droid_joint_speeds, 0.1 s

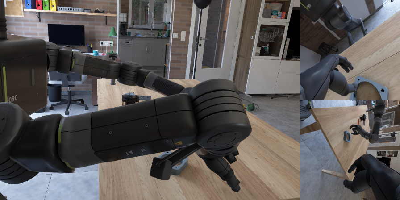R joints 85 25 -50 41 97 -86 -117, 679 -201 251, 56 18 -81, -43 90 -10, 11, tips 15 29 125, 15 66 125, 6 43 74, -10 40 66, -21 39 60. L joints 81 28 -87 58 113 -103 -122, 490 193 83, 0 -1 -100, 90 44 -1, 38, tips 15 -20 125, 24 -73 125, 6 -73 125, -10 -41 66, -21 -39 59. Torso joints 267. Base. Camera 590 -631 536, -16 94 -31, 98 19 5

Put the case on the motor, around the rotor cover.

[0.00, 0.00, 0.00, 0.00, 0.00, 0.00, 0.00, 0.88, 0.000, 0.000, 0.000, 0.000, 0.000, 0.000, 0.000, 0.000, 0.000, 0.000, 0.000, 0.000, 0.000, 0.000, 0.000, -0.12, -0.09, -0.01, -0.17, -0.10, 0.04, -0.19, 0.61, 0.000, 0.000, 0.000, 0.000, 0.000, 0.000, 0.000, 0.000, 0.000, 0.000, 0.000, 0.000, 0.000, 0.000, 0.000, 0.000, 0.000, 0.000, 0.00]
